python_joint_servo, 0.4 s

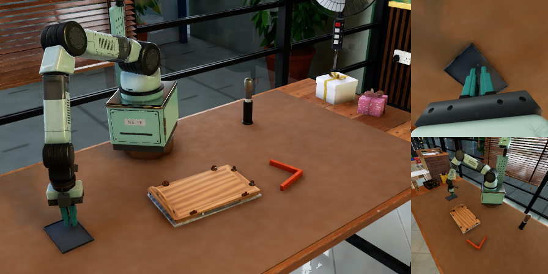R joints 112 61 15 94 -29 29 -5, -99 -530 32, 0 0 -100, 96 28 0, 11. Camera 485 -1601 875, -14 88 -45, 99 15 -2
arm.servo_j([1.955, 1.070, 0.267, 1.645, -0.513, 0.501, -0.081])
arm.gripper.move(0.011)

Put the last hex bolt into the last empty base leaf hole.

arm.servo_j([1.949, 1.087, 0.255, 1.646, -0.518, 0.480, -0.077])
arm.gripper.move(0.012)
